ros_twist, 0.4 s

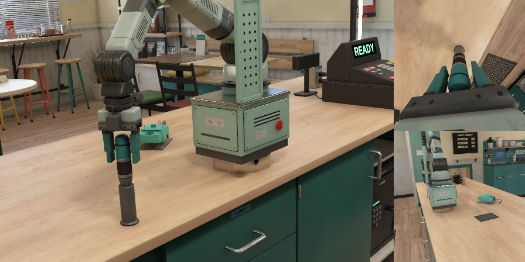R -58 523 175, 0 0 -100, -87 -50 0, 56. Camera -1038 1251 552, 68 -69 -26, -72 -69 -5

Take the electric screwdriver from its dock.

twist: {linear: {x: 0.000, y: 0.000, z: 0.000}, angular: {x: 0.00, y: 0.00, z: 0.00}}
gripper: {position: 0.016}
